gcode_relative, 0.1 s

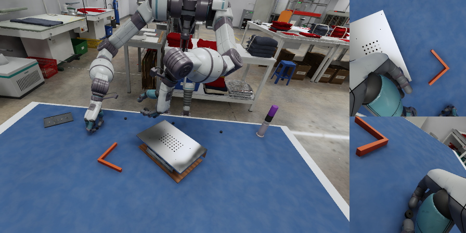R 634 -463 759, 0 -1 -100, 97 -23 1, 13, tips 24 35 133, 26 82 135, 9 54 93. L 753 -157 1046, -36 -78 -51, -31 -42 85, 30, tips 21 -33 153, 30 -83 154, 6 -83 155. Base. Camera 1365 -19 1461, -80 1 -60, -6 99 10

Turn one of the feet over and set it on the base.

T1 G91 G1 X0.0 Y0.0 Z0.0 A0.0 B0.0 C0.0 S6.1
T1 M100 (thumb) 0.0 1.5 0.0
T1 M100 (index) 0.0 -2.0 0.0
T2 G91 G1 X0.0 Y0.0 Z0.0 A0.0 B0.0 C0.0 S29.9
